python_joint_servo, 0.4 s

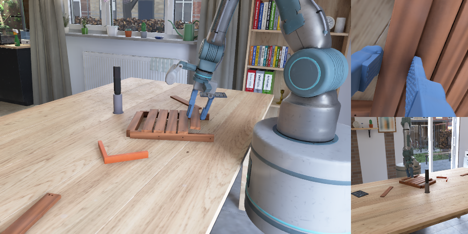R joints 27 25 133 39 16 5, 431 -155 58, 22 8 -97, 91 34 24, 34. Torso joints 117. Base. Camera 63 860 405, 37 -87 -32, -91 -40 3
arm.servo_j([0.466, 0.444, 2.316, 0.679, 0.281, 0.084])
arm.gripper.move(0.034)
torso.move(0.117)
base.move(0.000, 0.000, 0.000)

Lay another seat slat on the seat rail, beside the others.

arm.servo_j([0.459, 0.450, 2.324, 0.719, 0.264, 0.039])
arm.gripper.move(0.000)
